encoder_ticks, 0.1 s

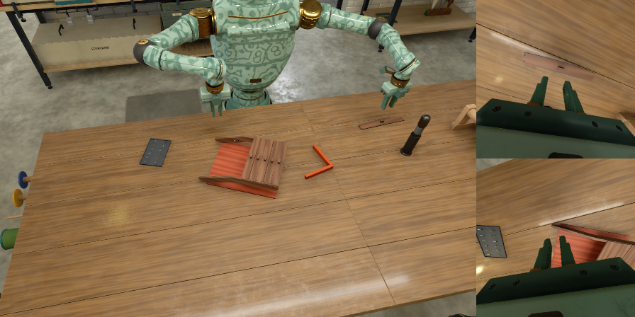R joints 106 53 -90 115 -123 111 -153, 470 -229 162, 1 1 -100, 0 100 1, 17. L joints 74 74 -59 85 120 -113 56, 491 517 113, 0 -1 -100, -17 99 -1, 31. Torso joints 234. Base. Camera 1472 -312 1068, -63 11 -77, 17 99 0
3249,2649,1023,3359,644,3309,303,17,2891,2892,1373,3018,3412,762,2683,31,234,0,0,2048

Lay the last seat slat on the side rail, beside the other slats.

3249,2649,1023,3360,644,3309,303,17,2885,2882,1383,2975,3396,768,2598,35,234,0,0,2048
